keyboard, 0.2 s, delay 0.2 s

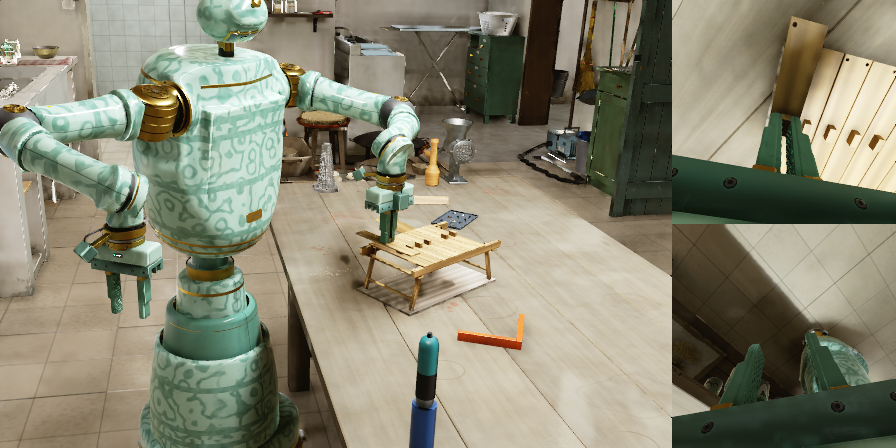R -340 569 1136, 0 100 0, -95 0 31, 44. L 132 590 1564, 0 100 0, 75 0 66, 7. Base. Camera 1507, 1 34 94, 100 -2 0

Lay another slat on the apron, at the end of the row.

L> d1 f4 s1 x7
